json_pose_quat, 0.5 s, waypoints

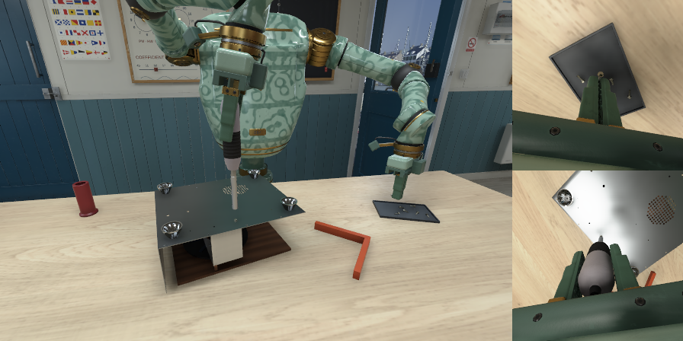R 572 -110 284, -5 -19 -98, -97 24 0, 31. L 423 366 54, -1 0 -100, -50 87 1, 2. Base. Camera 981 -120 364, -93 13 -35, 14 99 -1
{"right": {"position": [0.572, -0.110, 0.284], "rotation": [0.080, 0.612, -0.784, 0.061], "gripper": 0.031}, "left": {"position": [0.423, 0.366, 0.054], "rotation": [0.003, 0.258, -0.966, -0.003], "gripper": 0.002}, "base": [0.000, 0.000, 0.000]}

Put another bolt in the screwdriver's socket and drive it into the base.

{"right": {"position": [0.572, -0.110, 0.288], "rotation": [0.078, 0.613, -0.784, 0.060], "gripper": 0.021}, "left": {"position": [0.425, 0.365, 0.058], "rotation": [0.006, 0.260, -0.965, 0.003], "gripper": 0.000}}
